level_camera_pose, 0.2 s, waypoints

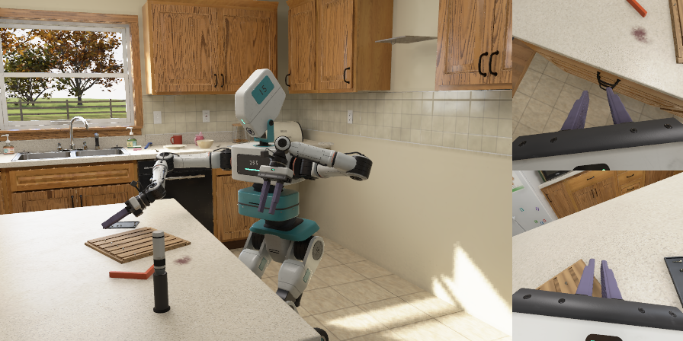R -646 535 1877, -81 50 -31, -11 39 91, 14. L 34 422 1663, -26 91 -33, -79 0 61, 40. Base. Camera 594, 0 16 99, 100 1 0
R338634719419550469489539591014 L508606666474591467421500561040 B500500500

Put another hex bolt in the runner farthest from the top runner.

R335635729424563485522547586011
